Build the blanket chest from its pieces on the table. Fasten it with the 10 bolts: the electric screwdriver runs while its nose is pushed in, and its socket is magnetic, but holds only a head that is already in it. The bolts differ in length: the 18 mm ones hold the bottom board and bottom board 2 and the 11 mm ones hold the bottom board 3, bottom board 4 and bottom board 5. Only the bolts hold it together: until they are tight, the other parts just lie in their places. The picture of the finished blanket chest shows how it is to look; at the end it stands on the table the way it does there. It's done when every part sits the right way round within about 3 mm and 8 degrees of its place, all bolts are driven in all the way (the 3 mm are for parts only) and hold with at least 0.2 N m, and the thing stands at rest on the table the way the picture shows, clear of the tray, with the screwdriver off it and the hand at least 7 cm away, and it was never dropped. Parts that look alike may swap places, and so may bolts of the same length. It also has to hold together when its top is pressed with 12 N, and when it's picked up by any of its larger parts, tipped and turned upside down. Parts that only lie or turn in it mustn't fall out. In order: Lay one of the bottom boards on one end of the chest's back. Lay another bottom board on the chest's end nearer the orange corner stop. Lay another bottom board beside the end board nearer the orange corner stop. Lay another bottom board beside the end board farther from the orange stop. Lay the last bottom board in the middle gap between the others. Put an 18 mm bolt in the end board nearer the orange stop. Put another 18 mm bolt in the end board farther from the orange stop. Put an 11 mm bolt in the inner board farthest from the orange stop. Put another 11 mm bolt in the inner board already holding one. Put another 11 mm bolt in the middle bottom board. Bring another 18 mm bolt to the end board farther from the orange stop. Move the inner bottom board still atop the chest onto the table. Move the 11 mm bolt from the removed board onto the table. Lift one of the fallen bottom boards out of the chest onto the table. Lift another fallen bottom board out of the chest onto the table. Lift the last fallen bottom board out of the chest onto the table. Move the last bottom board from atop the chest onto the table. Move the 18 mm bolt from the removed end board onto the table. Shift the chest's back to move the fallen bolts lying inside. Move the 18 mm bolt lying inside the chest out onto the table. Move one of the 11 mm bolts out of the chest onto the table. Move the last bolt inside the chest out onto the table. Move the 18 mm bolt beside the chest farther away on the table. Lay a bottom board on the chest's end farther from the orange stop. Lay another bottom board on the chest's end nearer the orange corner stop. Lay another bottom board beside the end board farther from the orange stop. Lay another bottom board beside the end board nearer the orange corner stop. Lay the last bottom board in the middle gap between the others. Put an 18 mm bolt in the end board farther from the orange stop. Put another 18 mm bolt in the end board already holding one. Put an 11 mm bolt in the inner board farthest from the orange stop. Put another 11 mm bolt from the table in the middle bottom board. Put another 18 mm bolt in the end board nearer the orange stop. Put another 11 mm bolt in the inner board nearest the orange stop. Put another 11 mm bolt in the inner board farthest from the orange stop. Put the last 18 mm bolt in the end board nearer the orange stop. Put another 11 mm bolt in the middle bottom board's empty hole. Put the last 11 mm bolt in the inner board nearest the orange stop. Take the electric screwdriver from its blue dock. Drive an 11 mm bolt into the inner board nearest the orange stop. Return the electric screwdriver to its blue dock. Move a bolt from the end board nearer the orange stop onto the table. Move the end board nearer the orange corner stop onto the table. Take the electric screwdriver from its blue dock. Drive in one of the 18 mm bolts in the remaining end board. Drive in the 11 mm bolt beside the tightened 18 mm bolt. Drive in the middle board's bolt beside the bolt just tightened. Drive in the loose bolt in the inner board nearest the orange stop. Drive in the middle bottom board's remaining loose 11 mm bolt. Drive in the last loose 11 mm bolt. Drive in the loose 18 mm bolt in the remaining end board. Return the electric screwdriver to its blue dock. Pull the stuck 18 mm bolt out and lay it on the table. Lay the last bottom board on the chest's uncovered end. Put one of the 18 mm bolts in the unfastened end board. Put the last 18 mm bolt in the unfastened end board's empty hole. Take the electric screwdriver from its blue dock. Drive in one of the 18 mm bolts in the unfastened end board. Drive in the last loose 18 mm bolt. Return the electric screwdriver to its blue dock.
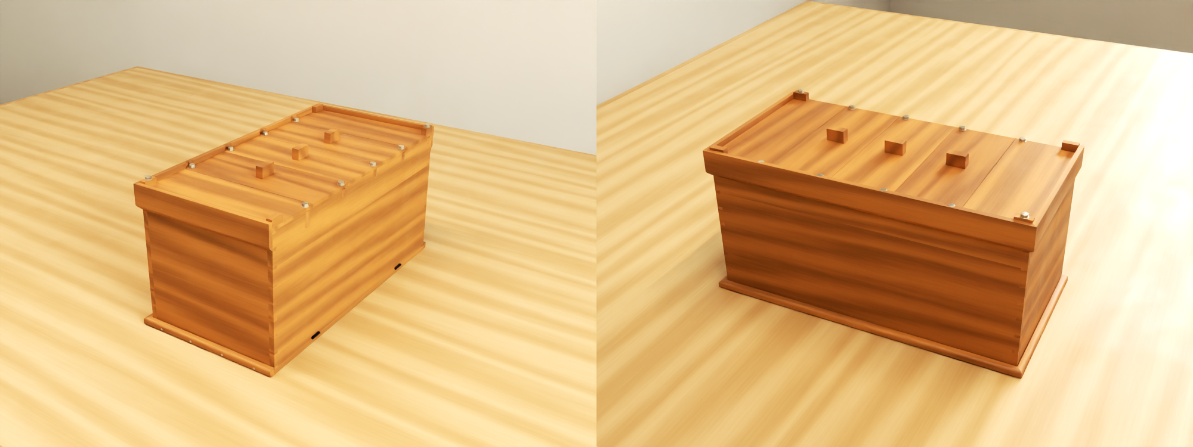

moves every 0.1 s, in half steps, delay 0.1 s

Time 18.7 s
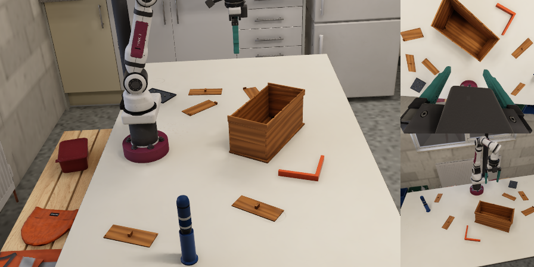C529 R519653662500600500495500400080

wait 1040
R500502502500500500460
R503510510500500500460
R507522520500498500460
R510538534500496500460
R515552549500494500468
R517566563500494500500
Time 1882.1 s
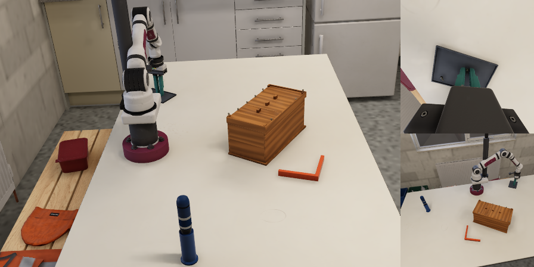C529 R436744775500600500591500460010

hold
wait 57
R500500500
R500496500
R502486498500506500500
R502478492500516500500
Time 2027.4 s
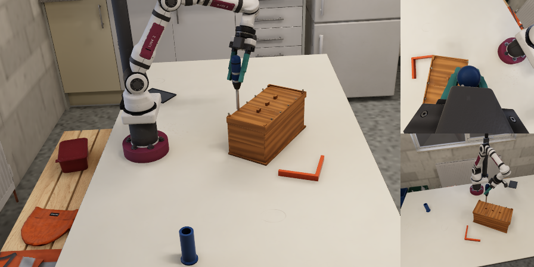C529 R517679652473587458416500554033

hold
R500506500
hold
hold
hold
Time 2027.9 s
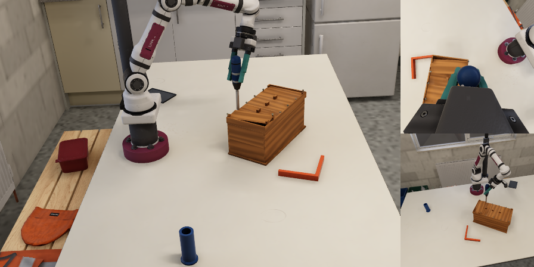C529 R517679652473587458416500554033

hold
hold
R500506500
hold
R498506498
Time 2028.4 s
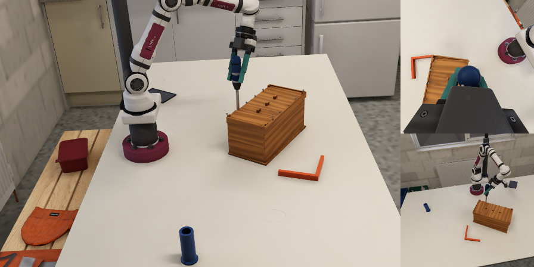C529 R517679652473587458416499554033

hold
R500506498
hold
R500506498
hold
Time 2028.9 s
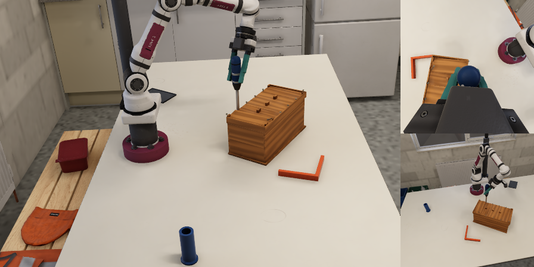C529 R517679652473587459416499554033

R500506500
hold
hold
hold
hold
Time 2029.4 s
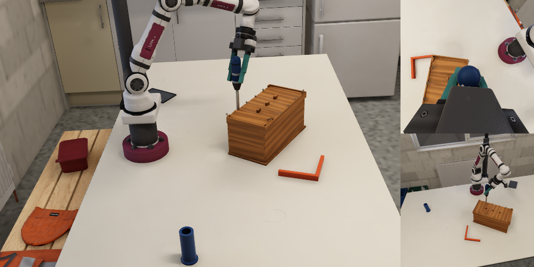C529 R517679652472587458416499554033

hold
hold
R500506500
hold
hold
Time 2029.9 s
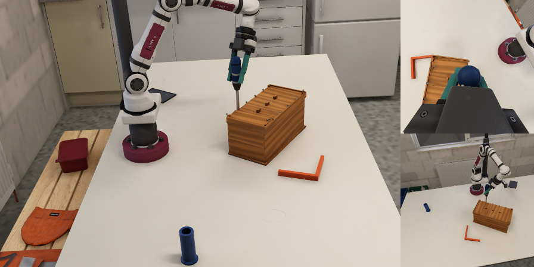C529 R517680652473587458416500554033

hold
R500506500
hold
hold
hold
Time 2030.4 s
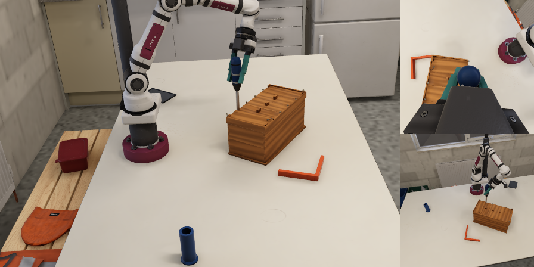C529 R517680652473587458416500554033

hold
hold
hold
hold
hold
